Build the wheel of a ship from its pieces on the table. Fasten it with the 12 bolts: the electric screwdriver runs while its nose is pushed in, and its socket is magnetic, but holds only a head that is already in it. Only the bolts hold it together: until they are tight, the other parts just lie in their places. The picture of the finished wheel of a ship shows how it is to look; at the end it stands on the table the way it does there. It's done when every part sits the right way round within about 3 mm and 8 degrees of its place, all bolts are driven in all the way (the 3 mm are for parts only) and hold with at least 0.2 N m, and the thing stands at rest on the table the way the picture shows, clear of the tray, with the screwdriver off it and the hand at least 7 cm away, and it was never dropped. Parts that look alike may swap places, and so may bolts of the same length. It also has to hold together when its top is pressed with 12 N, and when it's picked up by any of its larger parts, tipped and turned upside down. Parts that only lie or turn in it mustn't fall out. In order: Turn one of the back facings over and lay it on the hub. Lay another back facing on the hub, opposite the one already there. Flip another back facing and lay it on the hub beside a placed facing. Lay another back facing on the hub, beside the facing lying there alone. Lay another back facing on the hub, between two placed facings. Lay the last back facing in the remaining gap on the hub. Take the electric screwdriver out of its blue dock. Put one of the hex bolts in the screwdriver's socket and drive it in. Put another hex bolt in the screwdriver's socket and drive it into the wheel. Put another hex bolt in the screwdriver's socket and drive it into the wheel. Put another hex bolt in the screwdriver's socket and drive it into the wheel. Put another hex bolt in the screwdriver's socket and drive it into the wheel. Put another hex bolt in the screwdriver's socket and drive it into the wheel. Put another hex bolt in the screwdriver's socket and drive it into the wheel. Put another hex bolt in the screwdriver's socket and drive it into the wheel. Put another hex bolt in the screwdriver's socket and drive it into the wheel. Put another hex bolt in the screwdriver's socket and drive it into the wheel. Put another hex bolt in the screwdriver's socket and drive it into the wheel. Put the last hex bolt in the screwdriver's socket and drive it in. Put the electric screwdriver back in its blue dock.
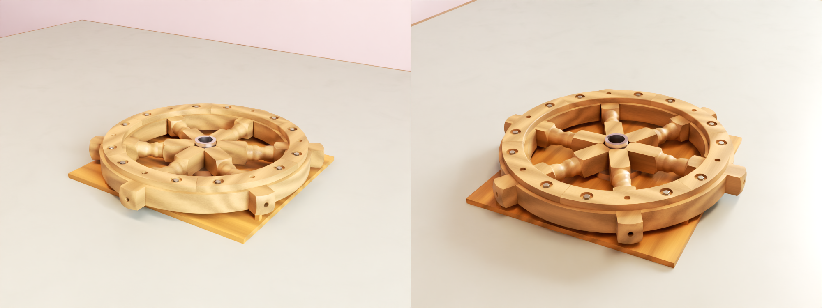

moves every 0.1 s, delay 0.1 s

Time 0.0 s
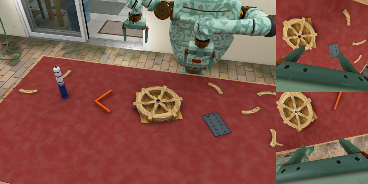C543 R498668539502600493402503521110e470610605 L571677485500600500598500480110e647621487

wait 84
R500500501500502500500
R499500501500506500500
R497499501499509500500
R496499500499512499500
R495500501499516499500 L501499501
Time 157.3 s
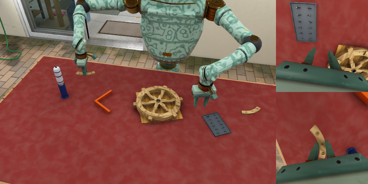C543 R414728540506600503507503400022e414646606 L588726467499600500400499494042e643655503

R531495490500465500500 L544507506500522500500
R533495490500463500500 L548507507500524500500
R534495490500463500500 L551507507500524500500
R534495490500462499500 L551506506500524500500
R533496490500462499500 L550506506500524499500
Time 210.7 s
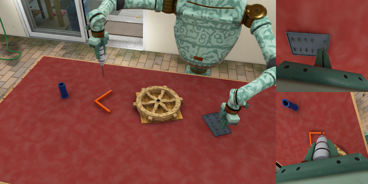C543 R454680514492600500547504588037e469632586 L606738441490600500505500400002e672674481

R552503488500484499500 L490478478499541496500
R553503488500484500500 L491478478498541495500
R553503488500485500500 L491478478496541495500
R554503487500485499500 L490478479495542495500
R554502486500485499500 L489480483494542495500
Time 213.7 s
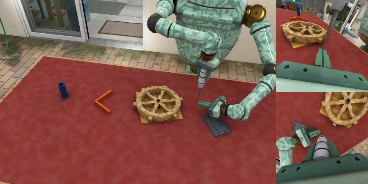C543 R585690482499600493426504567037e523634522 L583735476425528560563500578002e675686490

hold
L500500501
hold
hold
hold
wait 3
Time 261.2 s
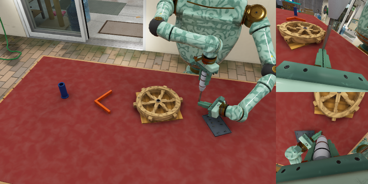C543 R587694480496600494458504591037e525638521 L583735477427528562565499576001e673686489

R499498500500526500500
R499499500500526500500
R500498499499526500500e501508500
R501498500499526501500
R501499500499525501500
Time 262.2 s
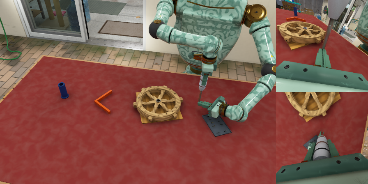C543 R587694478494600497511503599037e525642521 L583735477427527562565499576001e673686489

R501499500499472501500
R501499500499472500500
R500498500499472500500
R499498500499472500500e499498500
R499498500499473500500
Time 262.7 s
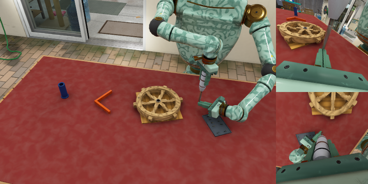C543 R587694479496600494461504592037e526639521 L583735476427527562565499576001e673686489

R500499500499473500500
R500499500499473500500
R501499500499475501500
R500499501499487501500
R500499501499500500500
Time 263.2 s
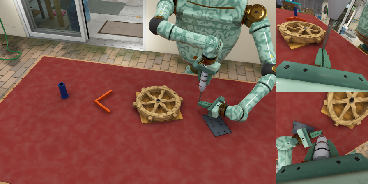C543 R587694480499600493424504564037e526637521 L583735477427528562565499576002e673686489

R499499501500505500500
hold
hold
R500497501
hold
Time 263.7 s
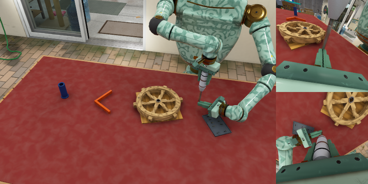C543 R587694480499600493426504567037e525637521 L583735477427528562565499576002e673686489

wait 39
R500499501
hold
L500500501500500500514
L500499501500500500508
hold
L500499500
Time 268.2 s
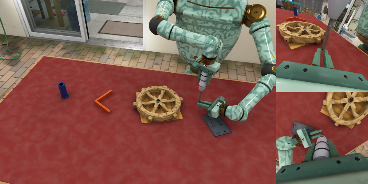C543 R587694480498600493426504568037e525637521 L583736477427528562565499576009e673686489

hold
R500496500 L502499499
R500494500 L504499497
R496492500 L508499493499499498500
R488491500 L510499490497497496503
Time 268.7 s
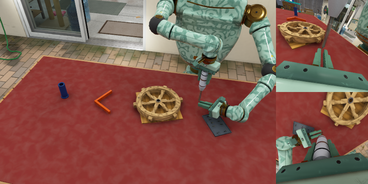C543 R587693480498600493426504567037e526636521 L584735475427528562565499576009e673686489

R476489499 L511498487494493492500
R465489498 L510496485491488487500
R455491498 L510496483488483480500
R448494498 L509496481486479474500
R444497497e465500518 L509497480487476471500e522469492
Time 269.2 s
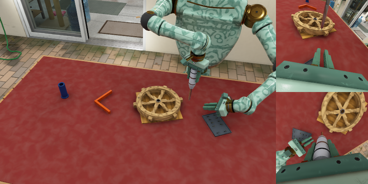C543 R570689479499600493426504567037e515633525 L591735467427554541547497588012e685679488

R443499496 L510498479489475469500
R445499496 L512502479492475468500
R445498495 L513504479495475467500
R446498496 L513508481498475467500
R446500497 L514510483500474466500
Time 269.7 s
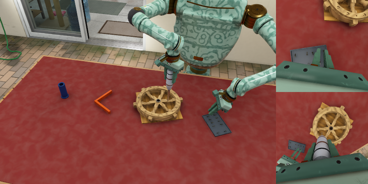C543 R540689477498600493426504567037e498632535 L599735456461592504504498600012e686664481

R447504497 L513511487503476468500
R447507496 L512511491505480472500
R452508496 L509509495505485479500
R459508497 L506506498504490486500
R470507499 L503503501503494493500
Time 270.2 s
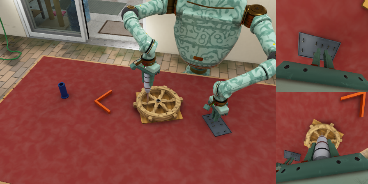C543 R513693475499600493426504567037e490633543 L606740451506600503468499595012e665659474

R480504500
R490500500
hold
hold
hold
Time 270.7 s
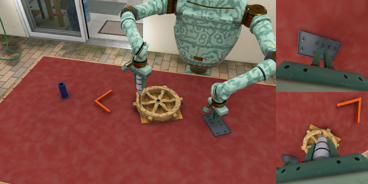C543 R505695475498600493426503568037e488634544 L606740451510599505465499594012e661659474

hold
hold
hold
hold
hold
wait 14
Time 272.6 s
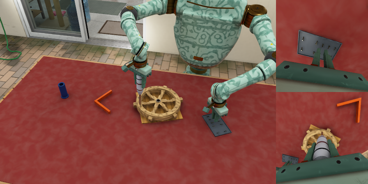C543 R505695475498600493426503568037e488634544 L606740451510599505465499594012e661659474

hold
hold
hold
hold
hold
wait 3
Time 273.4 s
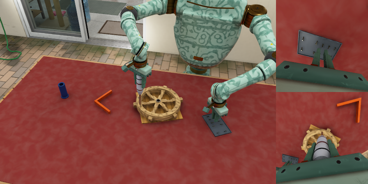C543 R505695475498600493426503568037e488634544 L606740451510599505465499594012e661659474

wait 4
R500499501
R500501501 L500501500
R500503500 L500504500
R500504500 L500507501499500499500
R500504500 L500509501
R501503500 L500508500
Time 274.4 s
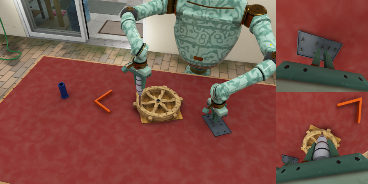C543 R505697475498600493426503568037e488635544 L606742451510599505465499594012e660660474

R501502500 L501506500
R502500500 L501505501
R502500501 L500504501
R501500502 L500503500
R499500503
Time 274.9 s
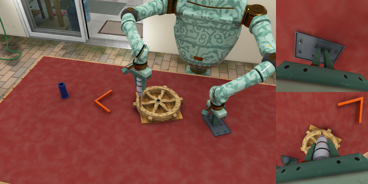C543 R505698474498600493426503568037e489636544 L606746451511599504465500594012e659662475

R498500501
R498500498 L500501501500500500488
R500500497
R503500498
R504501501
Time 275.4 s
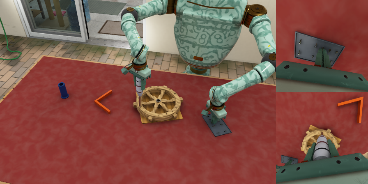C543 R505698474498600493426503568037e489636544 L606746451511599504465500594002e659662475

R503501504
R499500504
R496500502
R497498498
R499498497
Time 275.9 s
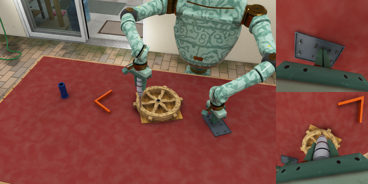C543 R505699475499600493426504567037e488636545 L606746451511599504465500594002e659662475

R501498499
R501498501
R501498501499500501500
hold
R500499500
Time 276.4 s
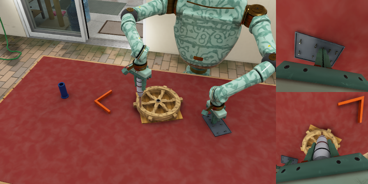C543 R505699475498600493426504568037e488636544 L606746451511599504465500594002e659662475

hold
hold
hold
hold
hold
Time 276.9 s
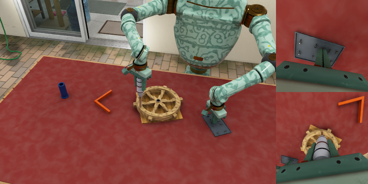C543 R505699475498600493426504568037e488636544 L606746451511599504465500594002e659662475

hold
hold
hold
hold
hold
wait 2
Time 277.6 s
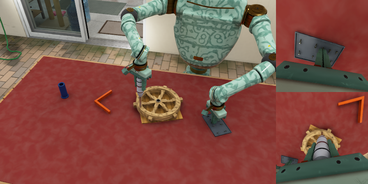C543 R505699475498600493426504568037e488636544 L606746451511599504465500594002e659662475

hold
hold
hold
hold
hold
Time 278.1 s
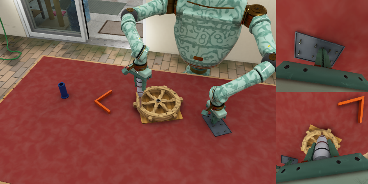C543 R505699475498600493426504568037e488636544 L606746451511599504465500594002e659662475

hold
hold
hold
hold
hold
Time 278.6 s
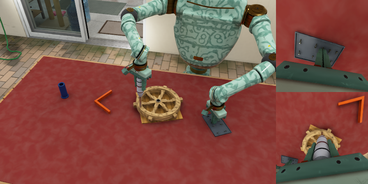C543 R505699475498600493426504568037e488636544 L606746451511599504465500594002e659662475

hold
hold
hold
hold
L501500500
R500499500 L501498500
